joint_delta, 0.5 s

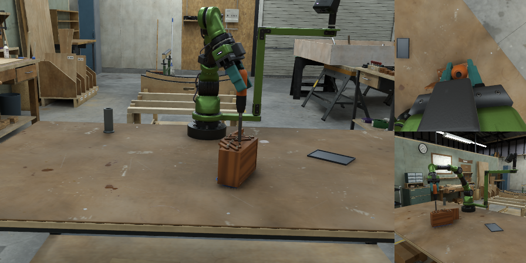R joints -2 31 -7 60 7 90 -97, 550 91 304, 25 47 -84, 89 -46 1, 34. Camera 1688 -30 473, -97 -1 -26, -1 100 3

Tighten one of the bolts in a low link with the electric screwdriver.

R500499501512506487500466
